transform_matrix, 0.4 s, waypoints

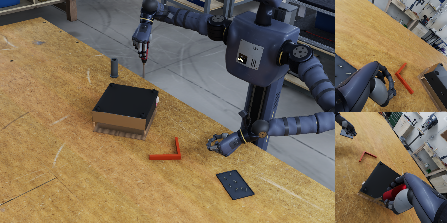R 453 -355 292, -4 -4 -100, 90 44 -6, 22, tips 15 27 124, 23 63 125, 6 63 125, -10 43 56, -22 42 51. L 549 120 98, -1 -90 -43, -93 -14 33, 0, tips 18 -39 106, 19 -51 108, 6 -45 63, -10 -43 56, -22 -42 51. Base. Camera 1741 876 1152, -64 -53 -55, -67 74 6
right matrix: -0.439 0.897 -0.044 0.453 0.898 0.438 -0.040 -0.355 -0.016 -0.057 -0.998 0.292; gripper: 0.022; thumb: 0.015 0.027 0.124; index: 0.023 0.063 0.125; middle: 0.006 0.063 0.125; ring: -0.010 0.043 0.056; little: -0.022 0.042 0.051
left matrix: 0.356 -0.934 -0.014 0.549 -0.406 -0.141 -0.903 0.120 0.842 0.327 -0.430 0.098; gripper: 0.000; thumb: 0.018 -0.039 0.106; index: 0.019 -0.051 0.108; middle: 0.006 -0.045 0.063; ring: -0.010 -0.043 0.056; little: -0.022 -0.042 0.051
base: 0.000 0.000 0.000

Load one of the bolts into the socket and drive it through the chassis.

right matrix: -0.427 0.904 -0.042 0.481 0.904 0.425 -0.041 -0.268 -0.019 -0.056 -0.998 0.303; gripper: 0.007; thumb: 0.016 0.048 0.118; index: 0.022 0.052 0.121; middle: 0.006 0.053 0.121; ring: -0.010 0.042 0.056; little: -0.021 0.041 0.052
left matrix: 0.245 -0.956 -0.164 0.550 -0.264 0.098 -0.960 0.080 0.933 0.278 -0.228 0.118; thumb: 0.020 -0.051 0.099; index: 0.022 -0.040 0.100; little: -0.022 -0.041 0.051
